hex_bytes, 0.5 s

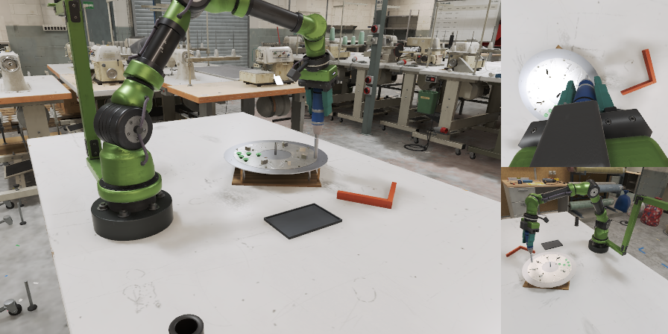R 197 207 1011, 18 96 21, 77 -1 -64, 37. Camera 401, 0 35 94, 100 -1 0

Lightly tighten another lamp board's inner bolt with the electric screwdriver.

80D80D7DC800800800FEA
